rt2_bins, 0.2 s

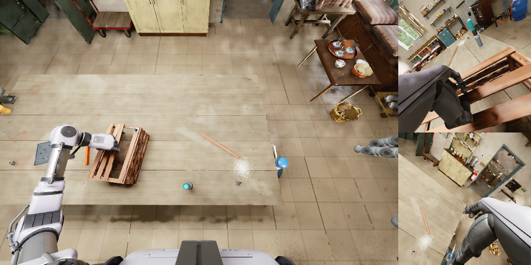R 218 -313 630, 1 0 -100, 100 0 1, 96, tips 15 -12 123, 26 105 124, 5 106 125, -16 106 122, -40 102 103. L 391 456 160, 0 1 -100, -5 100 1, 10, tips 16 -28 109, 22 -60 110, 5 -45 63, -12 -43 55, -28 -40 50. Base. Head 0 69. Camera 216 0 869, 36 0 -93, 0 -100 0

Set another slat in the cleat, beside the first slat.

0 128 128 128 128 128 128 0 128 128 128 128 128 128 128 128 128 128 128 128 128 128 128 128 128 126 128 128 128 255 128 128 128 128 128 128 128 128 128 128 128 128 128 128 128 128 128 128 128 128
